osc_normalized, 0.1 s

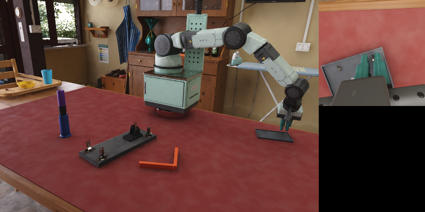R -43 576 801, -37 -6 -93, -16 99 0, 12. Camera 1125 573 1240, -82 -47 -33, -51 86 2

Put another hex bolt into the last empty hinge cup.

[0.028, 0.005, 0.045, -0.029, 0.184, -0.012, 0.75]
